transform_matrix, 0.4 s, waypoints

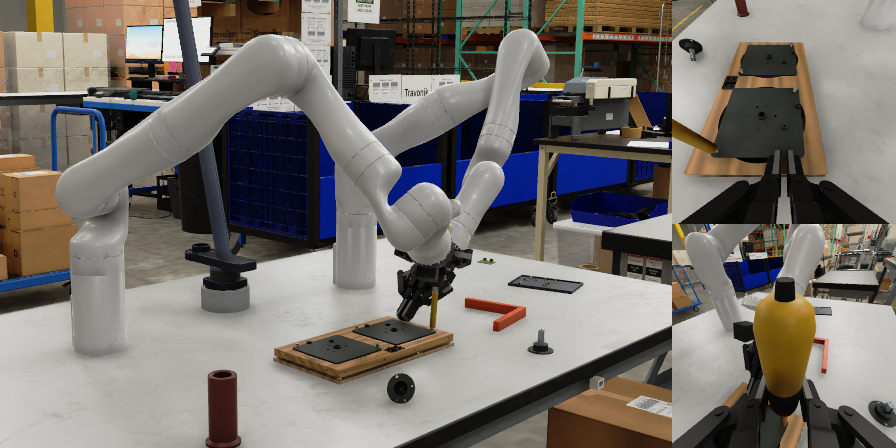R 478 97 921, -48 78 -41, 86 50 -6, 31. L 381 136 808, -1 -71 -71, -100 1 0, 5. Camera 1469 -1156 1275, -69 70 -18, 71 71 1
right matrix: -0.156 0.864 -0.479 0.478 0.385 0.499 0.776 0.097 0.910 -0.063 -0.410 0.921; gripper: 0.031
left matrix: -0.007 -1.000 -0.010 0.381 -0.706 0.012 -0.708 0.136 0.708 0.002 -0.706 0.808; gripper: 0.005

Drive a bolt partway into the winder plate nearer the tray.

right matrix: -0.156 0.864 -0.479 0.477 0.386 0.500 0.775 0.095 0.909 -0.064 -0.411 0.914; gripper: 0.000
left matrix: -0.004 -1.000 -0.008 0.382 -0.709 0.009 -0.705 0.136 0.705 0.003 -0.709 0.801; gripper: 0.007
